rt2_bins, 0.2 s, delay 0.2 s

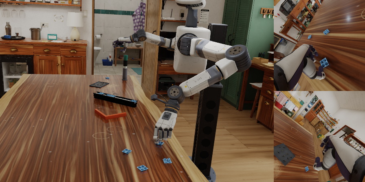R 561 -381 270, 46 -14 -88, 89 3 46, 26, tips 16 19 106, 17 76 107, 6 44 74, -10 40 66, -21 39 60. L 196 647 20, 0 0 -100, -40 -92 0, 26, tips 16 -18 106, 16 -75 108, 6 -44 74, -10 -40 66, -21 -39 60. Base. Camera 229 1787 574, 7 -96 -28, -99 -9 5

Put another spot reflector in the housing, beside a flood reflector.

0 128 128 128 128 128 128 185 128 128 128 128 128 128 128 128 128 128 128 128 128 128 128 128 127 126 128 128 128 184 128 128 128 128 128 128 128 128 128 128 128 128 128 128 128 128 128 128
